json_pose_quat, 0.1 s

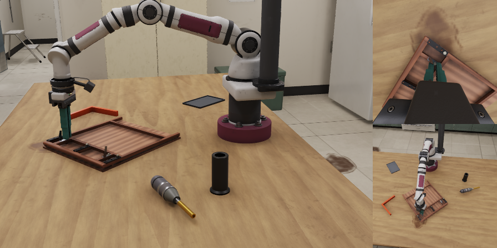R 551 -6 797, 3 0 -100, -32 -95 -1, 6. Camera 360 1285 1254, -13 -94 -33, -99 14 -2
{"arm": {"position": [0.551, -0.006, 0.797], "rotation": [0.003, -0.987, 0.162, -0.016], "gripper": 0.006}}

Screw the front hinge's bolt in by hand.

{"arm": {"position": [0.551, -0.006, 0.795], "rotation": [0.002, -0.987, 0.161, -0.016], "gripper": 0.021}}
